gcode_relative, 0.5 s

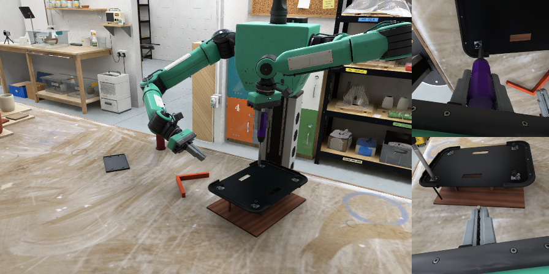R 610 -53 126, 0 89 -46, 100 0 0, 2. L 486 119 242, -2 -4 -100, 86 -50 0, 29. Base. Camera 1539 510 650, -80 -47 -38, -51 86 1

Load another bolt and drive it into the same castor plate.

T1 G91 G1 X0.0 Y0.0 Z0.0 A0.0 B0.0 C0.0 S3.8
T2 G91 G1 X0.9 Y-0.3 Z-7.0 A0.0 B0.0 C0.0 S0.0
